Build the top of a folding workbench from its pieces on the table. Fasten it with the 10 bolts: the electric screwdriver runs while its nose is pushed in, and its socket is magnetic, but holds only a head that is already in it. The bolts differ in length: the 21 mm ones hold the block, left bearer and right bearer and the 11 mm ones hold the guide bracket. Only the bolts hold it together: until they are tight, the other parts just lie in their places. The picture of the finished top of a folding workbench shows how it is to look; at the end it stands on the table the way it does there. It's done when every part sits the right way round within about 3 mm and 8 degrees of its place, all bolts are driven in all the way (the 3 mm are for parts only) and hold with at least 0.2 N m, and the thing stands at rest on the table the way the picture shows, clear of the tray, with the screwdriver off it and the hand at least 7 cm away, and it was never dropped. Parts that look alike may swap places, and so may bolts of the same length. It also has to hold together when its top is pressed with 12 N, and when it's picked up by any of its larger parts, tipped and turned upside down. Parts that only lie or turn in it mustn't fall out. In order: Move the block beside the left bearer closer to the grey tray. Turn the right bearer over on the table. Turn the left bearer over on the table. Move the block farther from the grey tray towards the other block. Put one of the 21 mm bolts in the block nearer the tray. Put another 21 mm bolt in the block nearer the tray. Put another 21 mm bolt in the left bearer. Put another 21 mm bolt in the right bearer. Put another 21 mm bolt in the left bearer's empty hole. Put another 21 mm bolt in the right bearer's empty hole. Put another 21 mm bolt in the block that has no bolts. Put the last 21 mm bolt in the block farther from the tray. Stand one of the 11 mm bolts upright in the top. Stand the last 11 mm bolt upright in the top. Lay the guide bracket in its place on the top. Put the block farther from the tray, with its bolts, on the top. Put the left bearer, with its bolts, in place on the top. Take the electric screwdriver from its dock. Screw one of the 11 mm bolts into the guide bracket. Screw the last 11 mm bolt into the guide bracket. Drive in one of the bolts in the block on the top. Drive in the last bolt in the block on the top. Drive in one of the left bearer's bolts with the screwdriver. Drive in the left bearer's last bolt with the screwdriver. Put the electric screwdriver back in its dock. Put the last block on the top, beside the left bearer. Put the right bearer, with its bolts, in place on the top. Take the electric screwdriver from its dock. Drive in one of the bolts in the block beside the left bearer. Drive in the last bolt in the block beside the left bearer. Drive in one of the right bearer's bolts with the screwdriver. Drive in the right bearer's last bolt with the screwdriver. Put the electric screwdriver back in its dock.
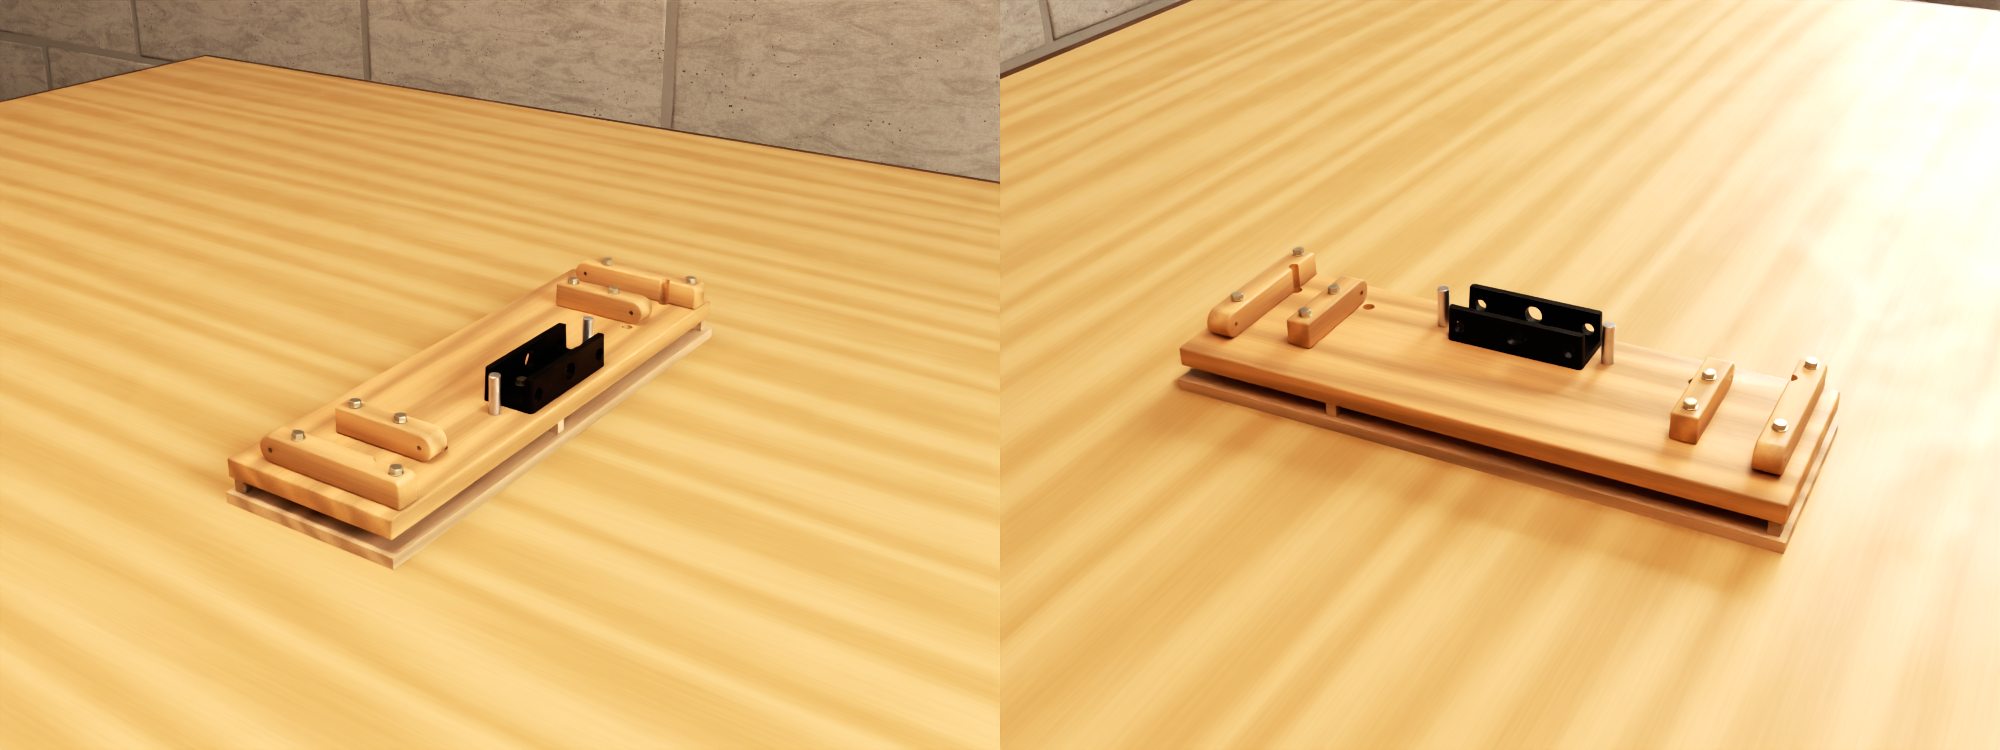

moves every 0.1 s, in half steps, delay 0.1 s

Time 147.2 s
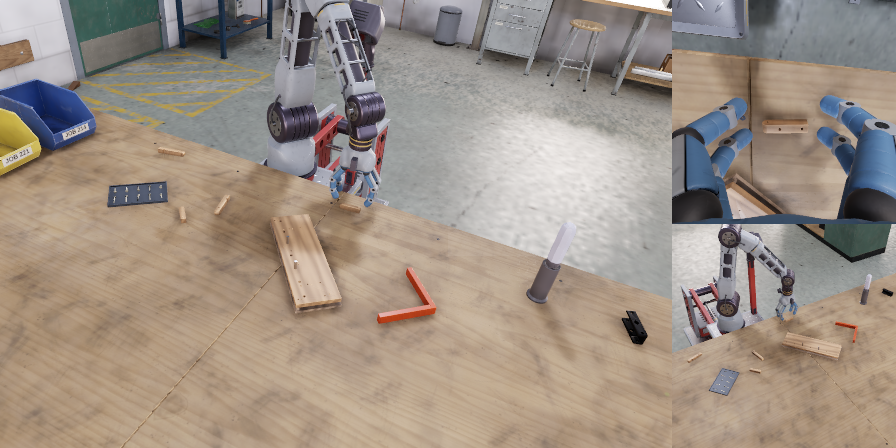C536 R526685534500600501595500468073t518456647i518544647m482544647r482456647e487561594

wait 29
R500502500
R499506498
R500510497
R500516497
R500520500
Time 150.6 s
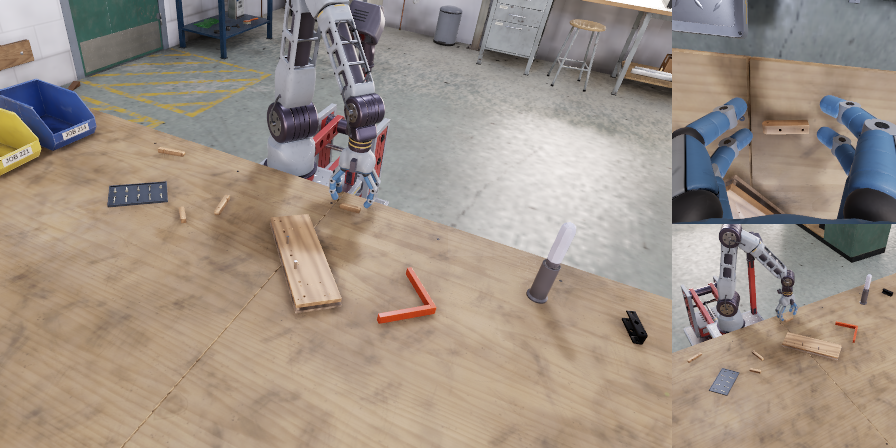C536 R526687533500600501595500468073t518456647i518544647m482544647r482456647e488561592

R500518500
R502512499500502500500
hold
R500502500
hold
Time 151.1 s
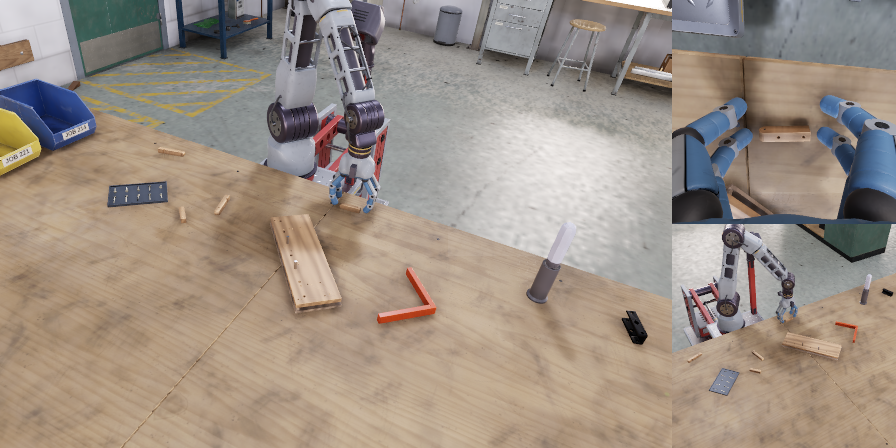C536 R527690533500600501595500468073t518456647i518544647m482544647r482456647e489562590

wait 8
R499504498
R499506498e498510501
R500506500
hold
hold
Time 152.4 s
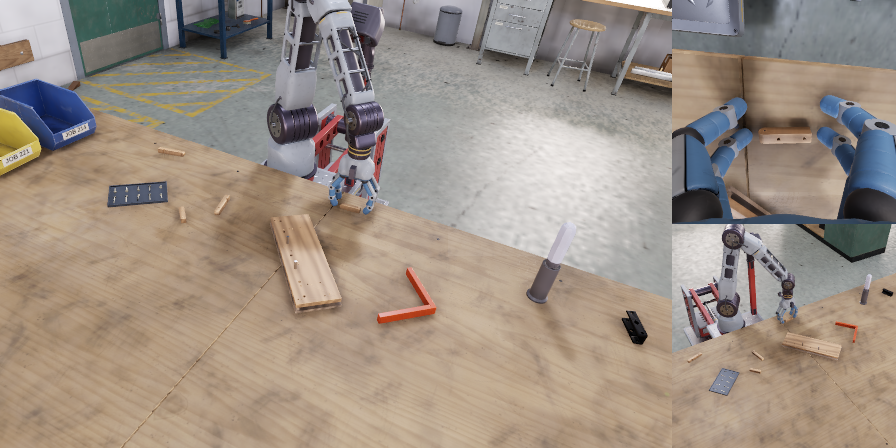C536 R526691533500600501595500468073t518456647i518544647m482544647r482456647e489563590

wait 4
Rt500502500i500499500m500499500r500501500
Rt500505500i500495500m500495500r500505500
R499500498t500508500i500492500m500492500r500508500
Rt500510500i500489500m500488500r500511500
Rt500511500i500488500m500488500r500512500
Rt500512500i500488500m500488500r500512500
